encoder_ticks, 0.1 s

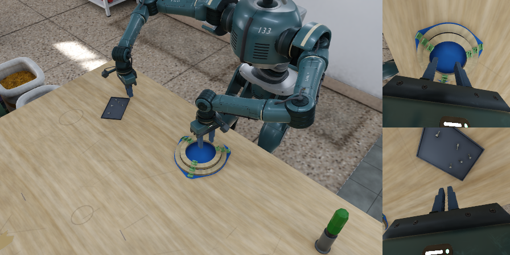R joints 95 67 -112 94 -89 72 40, 455 -394 835, 0 1 -100, -23 -97 -1, 8. L joints 86 27 -98 98 -95 80 -29, 447 73 850, 1 -1 -100, 98 -19 1, 40. Torso joints 354. Base. Camera 1043 619 1759, -48 -51 -72, -70 71 -3
3126,2805,774,3113,1037,2870,2500,8,3029,2350,932,3163,967,2963,1723,40,354,0,0,2048

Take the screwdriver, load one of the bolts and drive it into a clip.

3091,2748,780,2953,1074,2851,2525,9,3048,2453,940,3208,987,2977,1638,41,357,0,0,2048
